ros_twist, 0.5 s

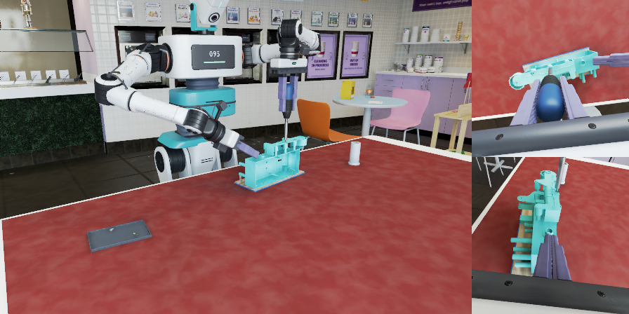R 489 -58 127, 0 85 -53, 100 0 1, 0. L 490 84 271, -1 0 -100, 0 -100 0, 34. Base. Camera 1365 -744 462, -78 54 -30, 57 82 -1

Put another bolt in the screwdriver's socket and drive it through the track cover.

right_twist: {linear: {x: 0.000, y: 0.000, z: 0.000}, angular: {x: 0.00, y: 0.00, z: 0.00}}
right_gripper: {position: 0.005}
left_twist: {linear: {x: -0.001, y: 0.001, z: -0.010}, angular: {x: 0.00, y: 0.00, z: 0.00}}
left_gripper: {position: 0.024}
cmd_vel: {linear: {x: 0.000, y: 0.000}, angular: {z: 0.000}}
